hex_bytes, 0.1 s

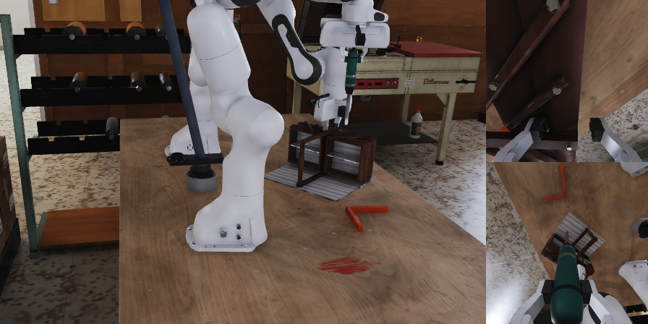R 335 223 1542, 0 100 0, -100 0 4, 30. L 336 506 1789, -2 100 -2, 65 3 76, 54. Camera 674, 1 34 94, 100 -3 0

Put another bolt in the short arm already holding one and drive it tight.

800800800800800800FEE80080080080080080052C
